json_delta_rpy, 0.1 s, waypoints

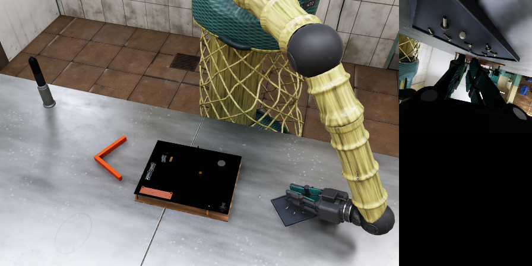R 609 -424 808, -90 -29 -34, 31 -95 0, 14. Base. Camera 959 -1036 1762, -55 41 -73, 60 80 0

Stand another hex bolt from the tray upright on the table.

{"arm": {"position": {"x": -1.4, "y": -0.4, "z": -2.3}, "rotation": {"roll": -0.4, "pitch": 1.3, "yaw": 0.2}}}
